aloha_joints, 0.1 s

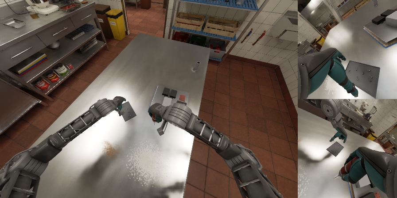R joints 37 30 -47 127 38 -89 28, 432 -34 943, -3 -1 -100, 80 60 -3, 27, tips 15 25 124, 23 67 125, 6 67 125, -10 43 56. L joints 37 47 -53 108 32 -66 43, 553 189 837, 0 0 -100, -99 17 0, 72, tips 15 12 123, 15 -106 124, 6 -44 74, -10 -40 66. Torso joints 328. Base. Head 0 58. Camera 228 0 1477, 52 0 -85, 0 -100 0
[0.643, 0.816, -0.917, 1.891, 0.559, -1.152, 0.747, 0.75, 0.015, 0.012, 0.123, 0.015, -0.106, 0.124, 0.006, -0.044, 0.074, -0.010, -0.040, 0.066, 0.637, 0.522, -0.821, 2.211, 0.663, -1.560, 0.487, 0.28, 0.015, 0.025, 0.124, 0.023, 0.067, 0.125, 0.006, 0.067, 0.125, -0.010, 0.043, 0.056, 0.328, 0.000, 0.000, 0.000, 0.001, 1.019]

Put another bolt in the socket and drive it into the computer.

[0.644, 0.816, -0.917, 1.891, 0.559, -1.151, 0.747, 0.75, 0.015, 0.012, 0.123, 0.015, -0.106, 0.124, 0.007, -0.044, 0.074, -0.010, -0.040, 0.065, 0.639, 0.521, -0.820, 2.211, 0.665, -1.562, 0.487, 0.13, 0.018, 0.056, 0.113, 0.021, 0.050, 0.120, 0.006, 0.054, 0.120, -0.010, 0.043, 0.056, 0.328, 0.000, 0.000, 0.000, 0.001, 1.020]
